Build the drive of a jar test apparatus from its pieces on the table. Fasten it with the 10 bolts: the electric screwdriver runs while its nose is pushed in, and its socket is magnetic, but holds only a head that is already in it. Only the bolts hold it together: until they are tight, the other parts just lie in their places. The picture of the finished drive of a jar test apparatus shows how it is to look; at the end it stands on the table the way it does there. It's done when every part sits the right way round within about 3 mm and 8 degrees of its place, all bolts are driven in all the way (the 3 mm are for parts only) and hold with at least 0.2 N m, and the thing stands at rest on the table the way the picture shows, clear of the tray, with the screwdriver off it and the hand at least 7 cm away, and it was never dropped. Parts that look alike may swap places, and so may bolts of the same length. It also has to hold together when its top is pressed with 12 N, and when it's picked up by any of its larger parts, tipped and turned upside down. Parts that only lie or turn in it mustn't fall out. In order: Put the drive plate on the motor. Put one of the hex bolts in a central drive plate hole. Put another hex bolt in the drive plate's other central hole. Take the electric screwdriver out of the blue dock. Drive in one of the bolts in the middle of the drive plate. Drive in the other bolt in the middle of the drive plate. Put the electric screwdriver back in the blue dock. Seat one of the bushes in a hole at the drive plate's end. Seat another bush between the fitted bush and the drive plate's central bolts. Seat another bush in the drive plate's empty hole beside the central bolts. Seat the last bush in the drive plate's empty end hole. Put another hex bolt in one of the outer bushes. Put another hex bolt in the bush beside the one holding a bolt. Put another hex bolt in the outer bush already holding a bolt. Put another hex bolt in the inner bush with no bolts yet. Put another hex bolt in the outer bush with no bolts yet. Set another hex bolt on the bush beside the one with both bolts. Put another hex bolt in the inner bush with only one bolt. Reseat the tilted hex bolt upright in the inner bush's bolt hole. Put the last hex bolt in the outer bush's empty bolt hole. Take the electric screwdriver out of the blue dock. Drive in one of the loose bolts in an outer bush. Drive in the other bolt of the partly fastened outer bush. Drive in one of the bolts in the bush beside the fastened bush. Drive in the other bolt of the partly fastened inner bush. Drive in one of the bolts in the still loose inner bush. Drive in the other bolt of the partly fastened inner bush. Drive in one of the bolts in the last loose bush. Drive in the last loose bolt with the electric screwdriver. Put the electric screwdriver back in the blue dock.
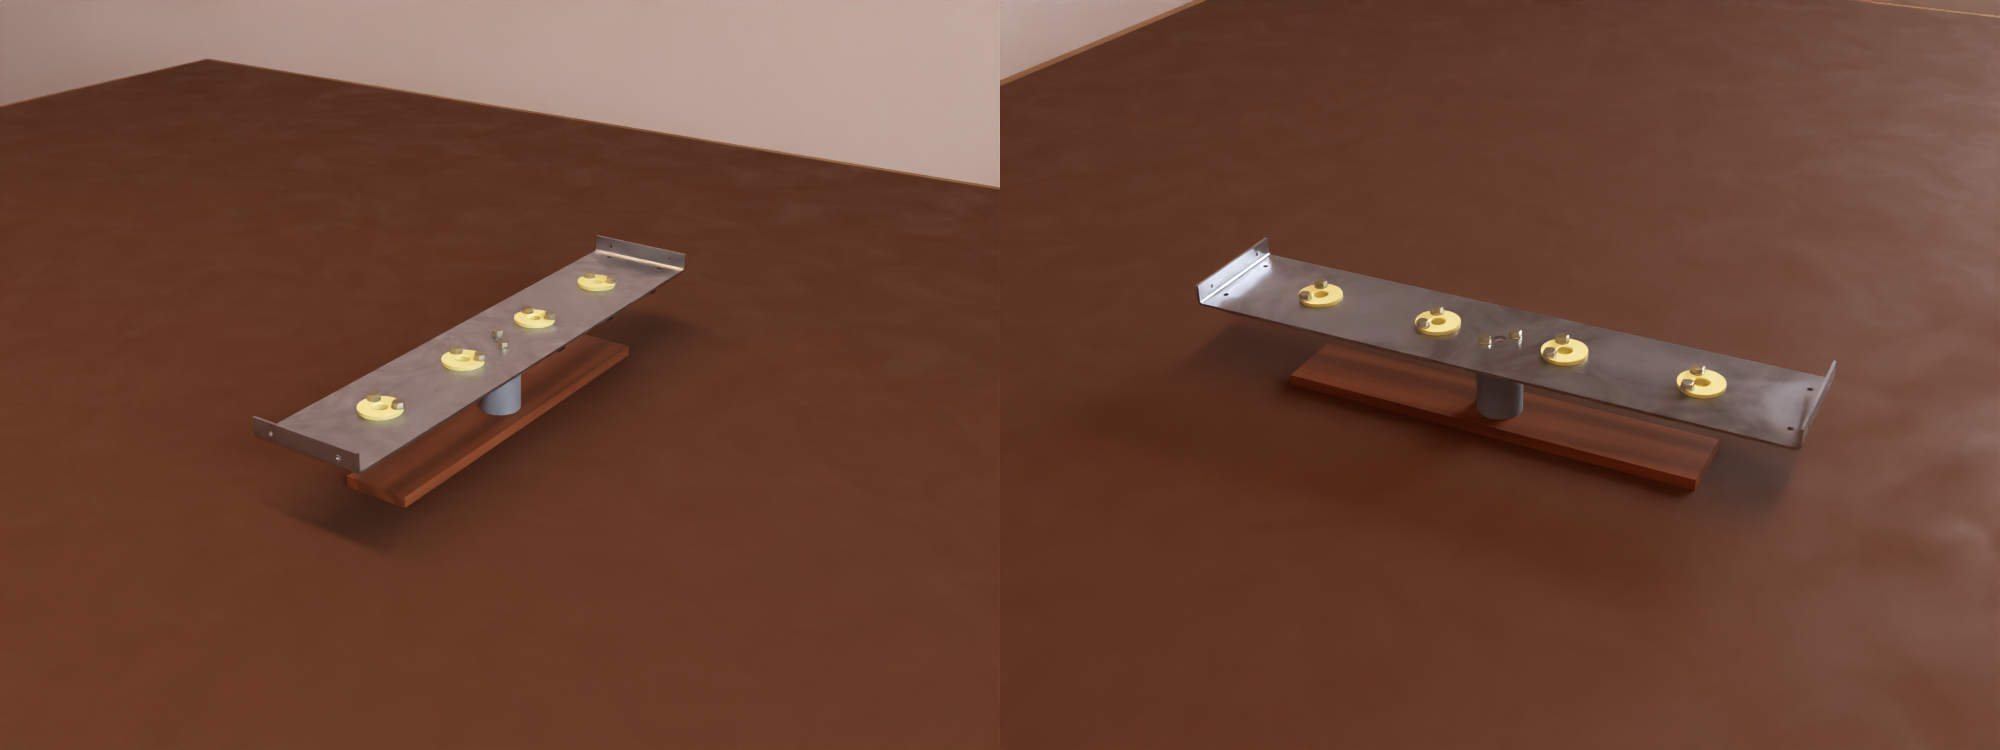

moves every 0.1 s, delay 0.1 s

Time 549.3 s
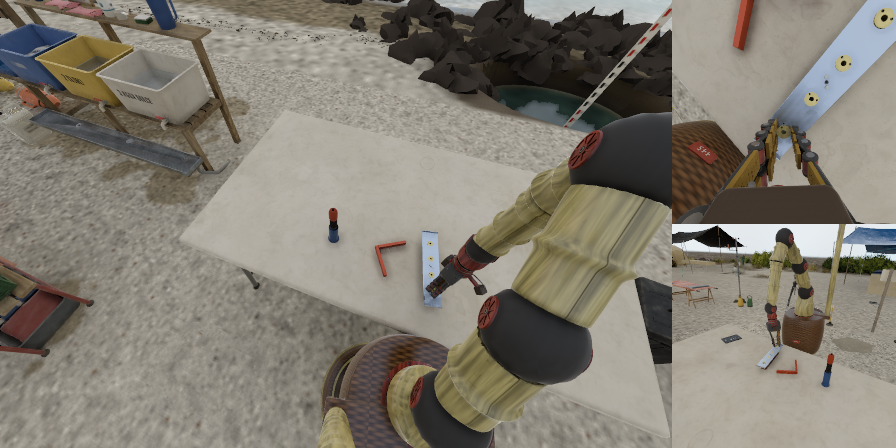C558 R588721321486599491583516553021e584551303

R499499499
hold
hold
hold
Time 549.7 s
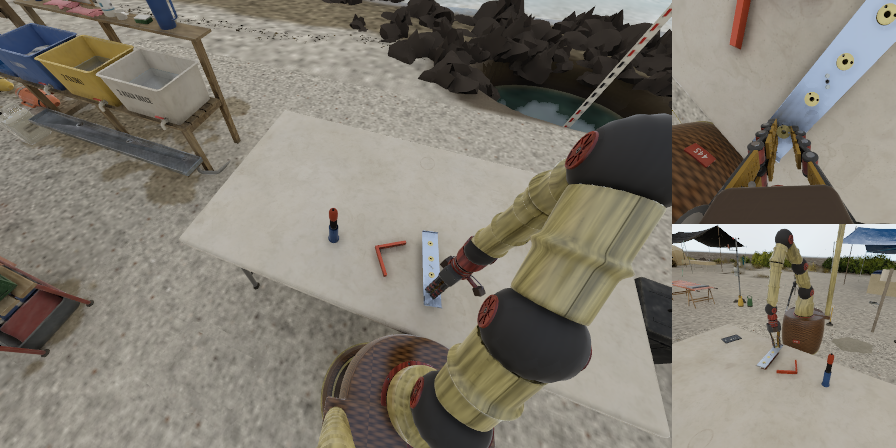C558 R588722321487599492584515552021e584551303

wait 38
R499500499
R499502499499499500500
R499502499
R500501499500500500500
R501500499
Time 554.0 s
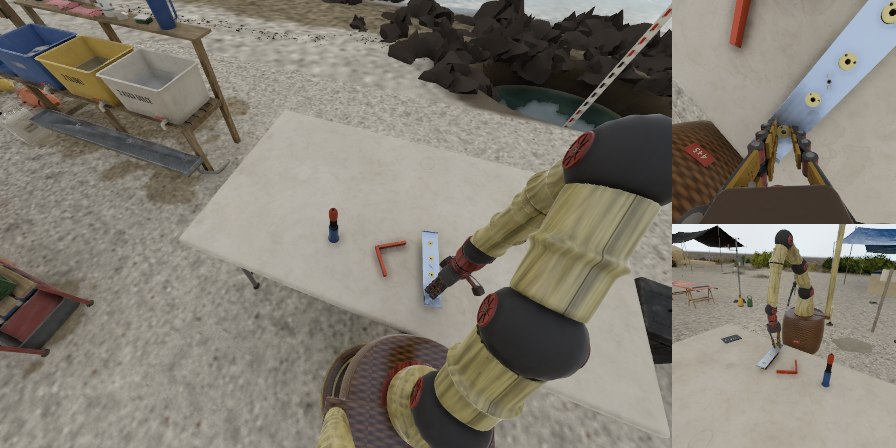C558 R588723321487599490583516553021e585552304

hold
R501500500
R501500500501500498500
R500499499503500495500
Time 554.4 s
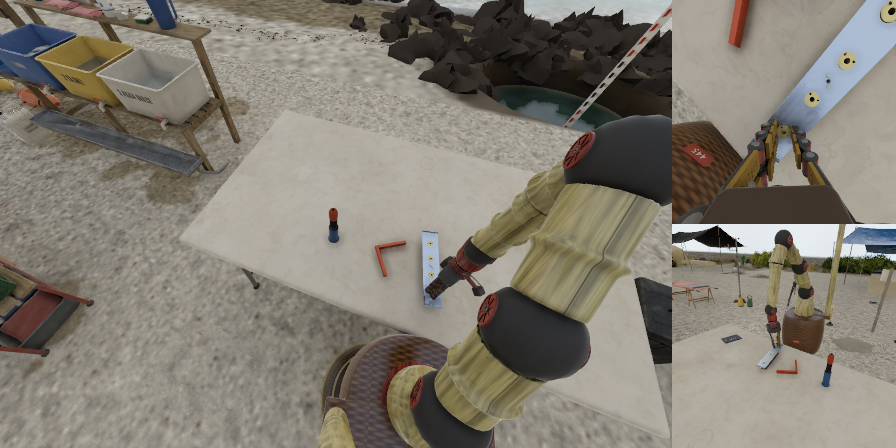C558 R588723321487599491584516553021e585553305

R499498498505500493500
R498499497505500491500
R497499497505500492500
R497500498
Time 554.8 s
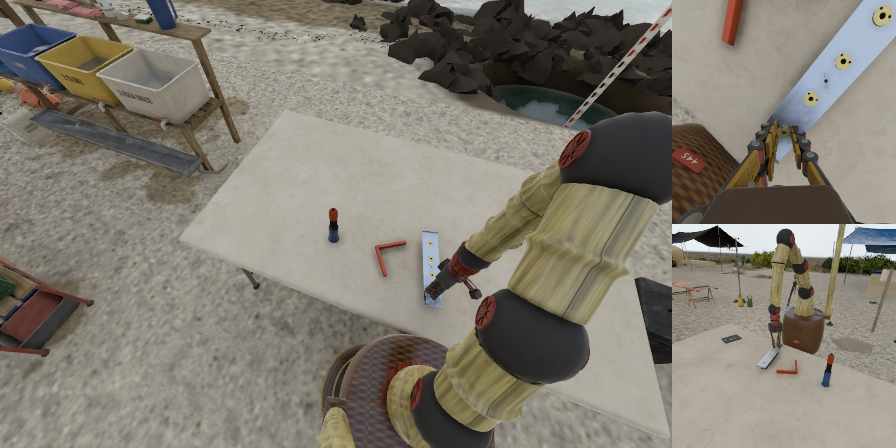C558 R588723321497600497585505553021e582551304

R498500498501500499500
hold
hold
hold
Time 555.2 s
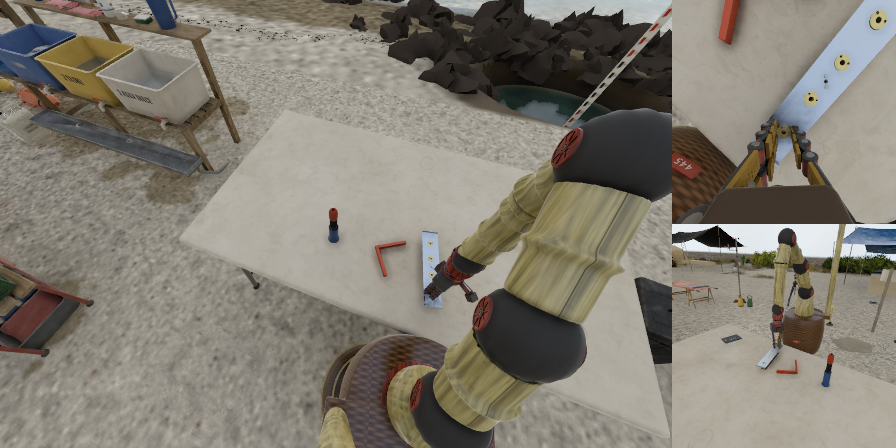C558 R588724320501600500585500553021e580551304

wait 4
R499499499
R499500499e499503499
hold
R499499499500500500515
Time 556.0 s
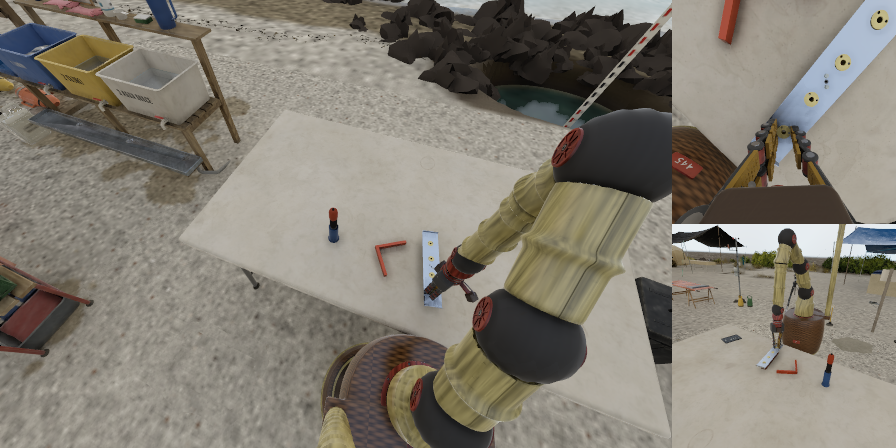C558 R587723320500600500585500553021e580550304

R499499499500500500508
hold
hold
hold
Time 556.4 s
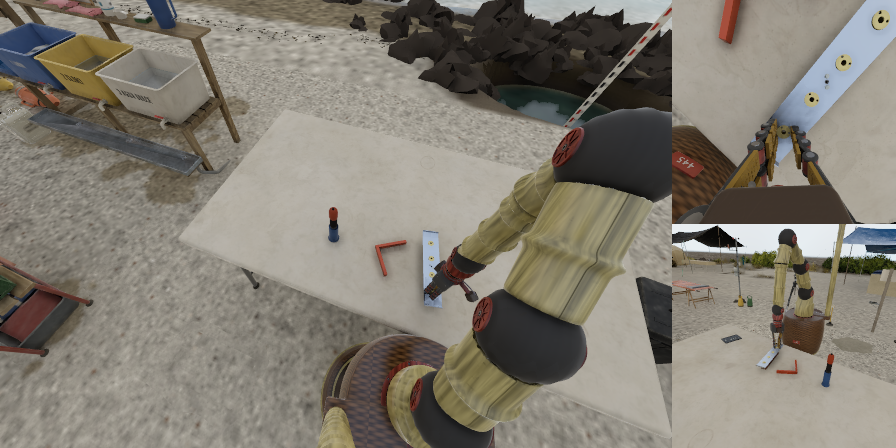C558 R587723320500600499585500553021e580550304

hold
R500499500
hold
hold
hold
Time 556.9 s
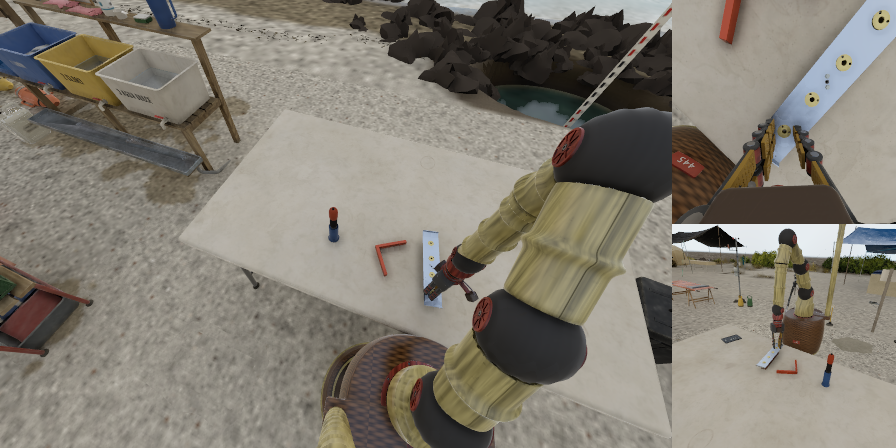C558 R587723321500600499585500553029e580550304

hold
hold
hold
hold
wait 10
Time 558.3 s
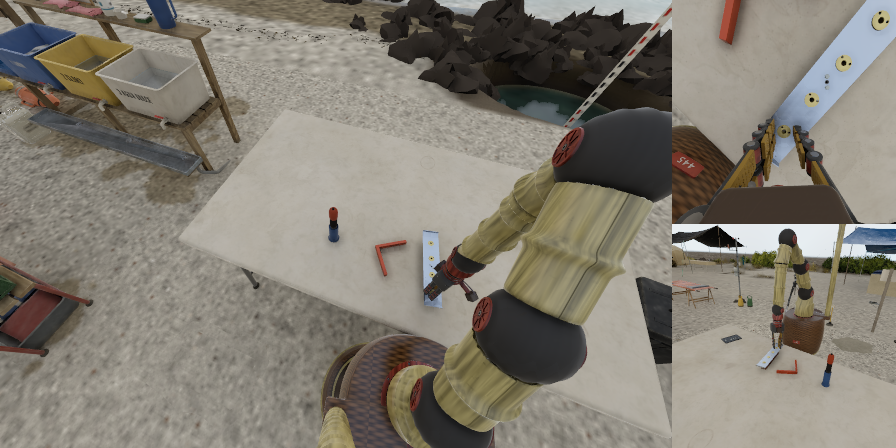C558 R587723321500600499585500553029e580550304

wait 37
R500499499500500500482
R500494499
R501485500
R510481498500499500500
R523484493500497500500
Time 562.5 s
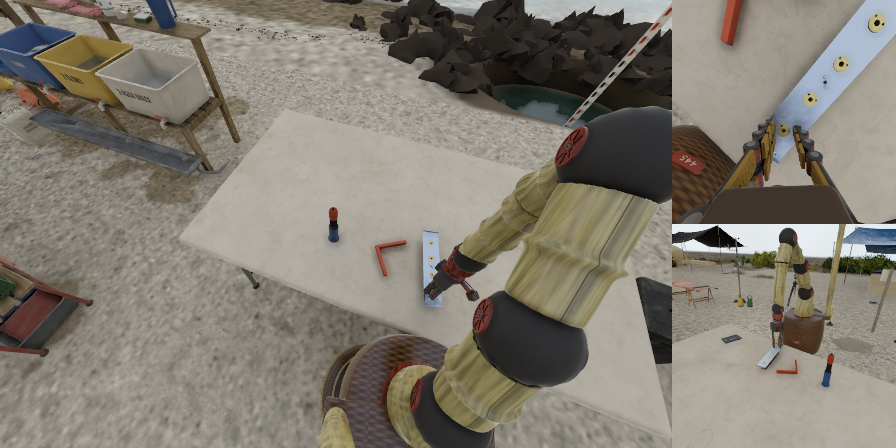C558 R587720321500600499585500553028e578548301

R535490492500495500500
R543496492500494500500
R548499491500494500500
R552501489500494500500
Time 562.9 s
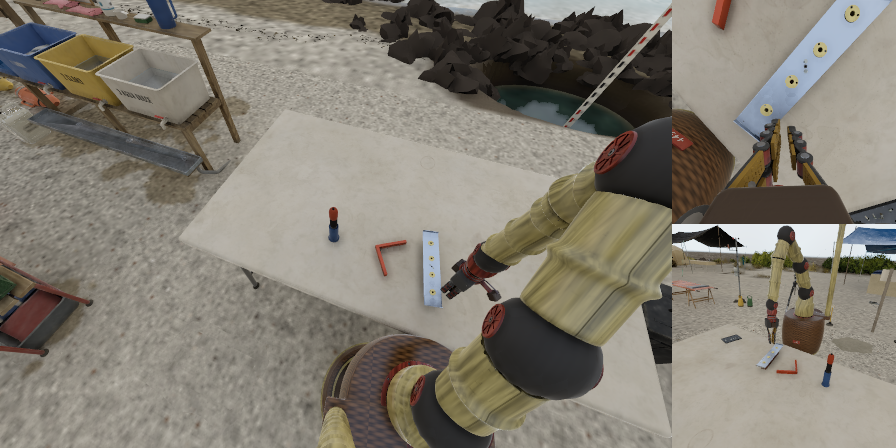C558 R601716318500600500581500559011e586545295

R553502489499493499500
R553503490499493499500
R552504491500493499500
R553503491500493499500
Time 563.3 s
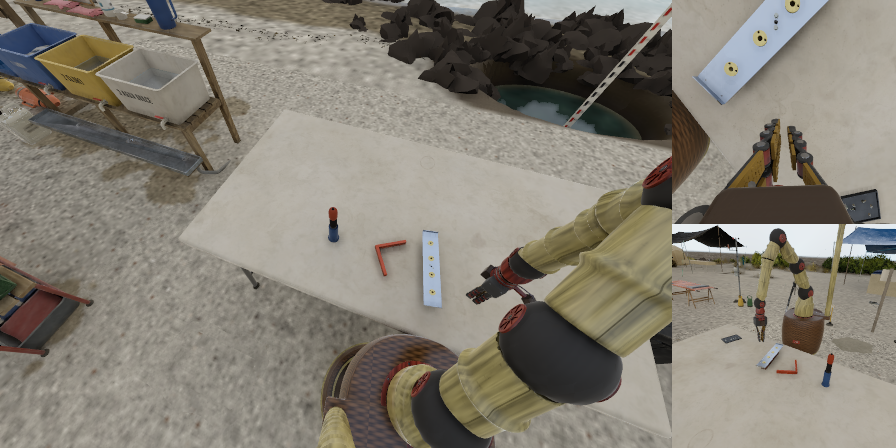C558 R623717315499600500575501566011e598549290

R554503490500493499500
R553503490500493499500
R552503490500493498500
R552503489499493498500
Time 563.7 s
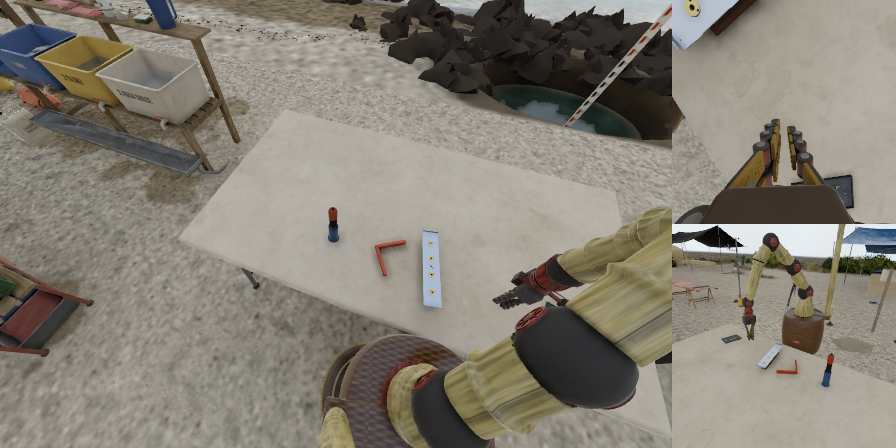C558 R645719311499600500568501574011e611554285

R552503489499493499500
R552503489500493499500
R552502489500493499500
R552501489500493499500
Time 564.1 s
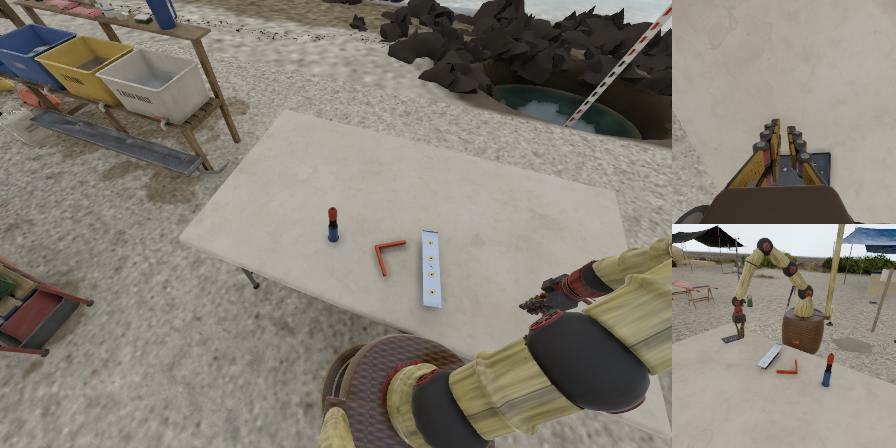C558 R668721307499600500559501580011e621561281

R549502490500493499500
R545503490500494499500
R540504491500495499500
R536506491500495499500
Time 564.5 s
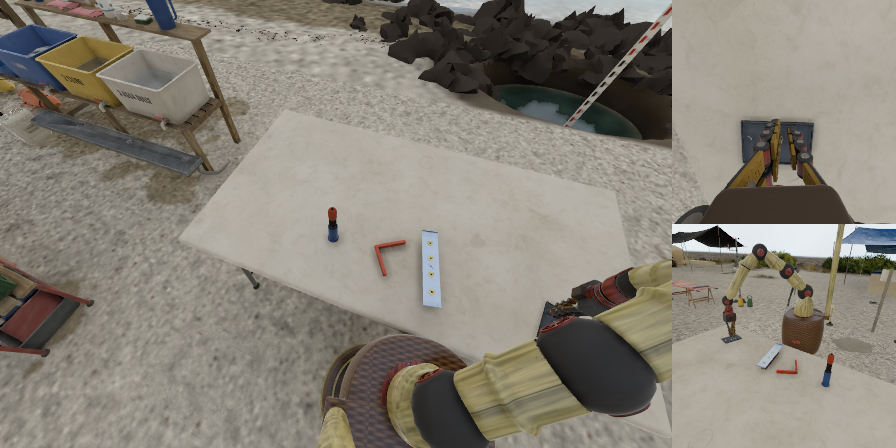C558 R689723304499600500551501586011e631569277

R528510493500496499500
R522513495500497498500
R513513498
R505512499
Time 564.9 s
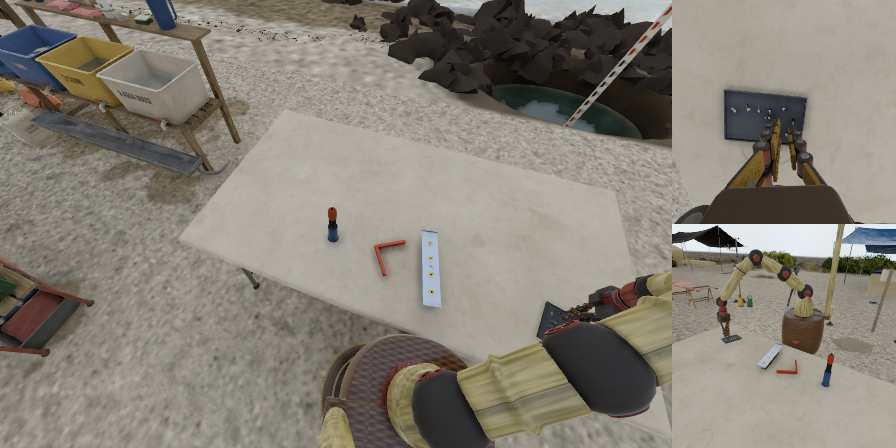C558 R702727301499600500546500589011e638578276

R500509500
hold
hold
R498498499500500500500
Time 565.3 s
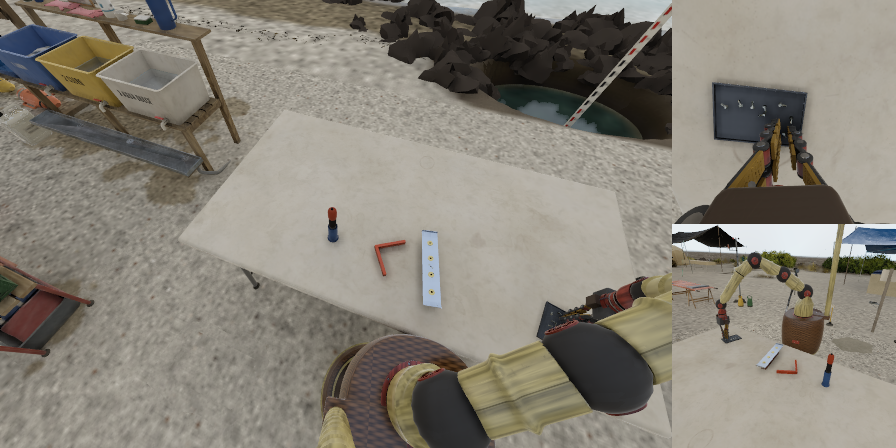C558 R704732301500600500545500589011e640582276

hold
hold
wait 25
R499498499500499500500
R500499499500497500500
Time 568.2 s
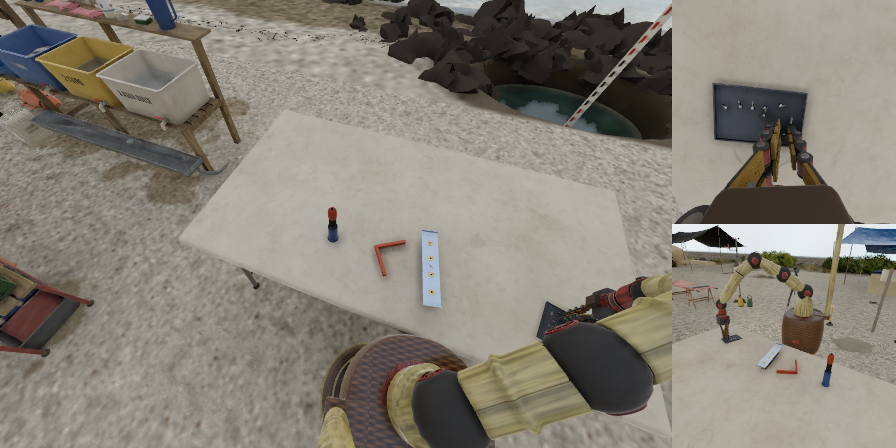C558 R704732301500600500545500589011e640582276

R500501500500495500500
R500504500500495500500
R500505499
R499503499
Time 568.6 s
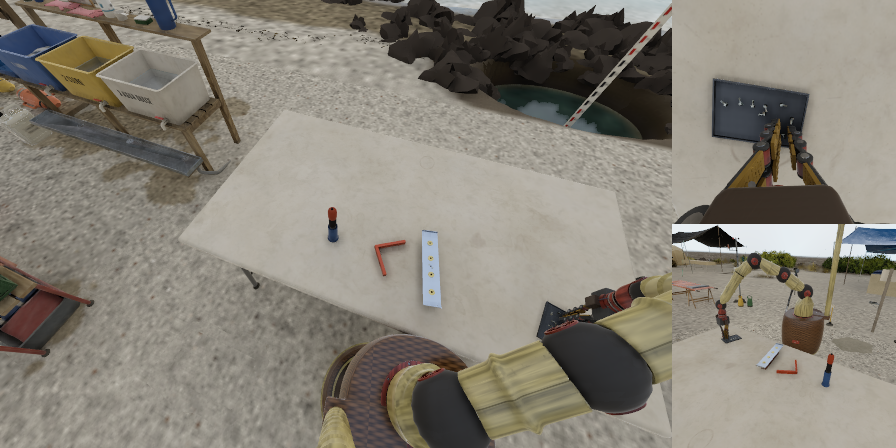C558 R704733301500600500540500592011e640583277

hold
R499499499501500500496
hold
R499499499500500500496
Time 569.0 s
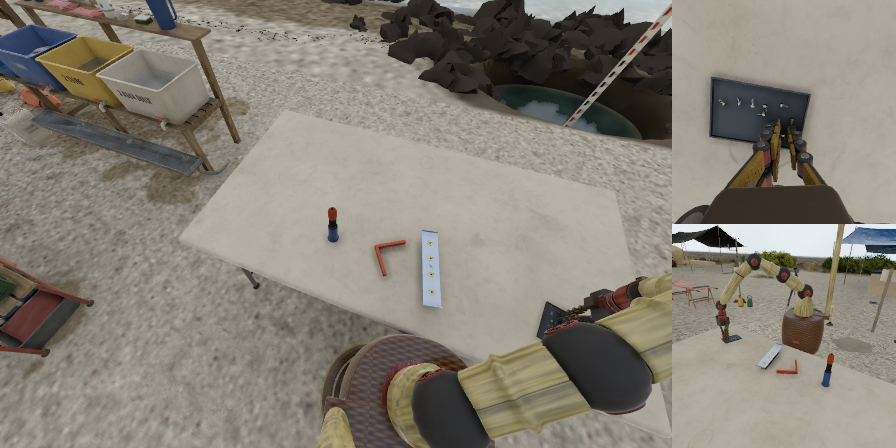C558 R704734301500600500540500592011e641584277

hold
R499499500
R499496500
hold
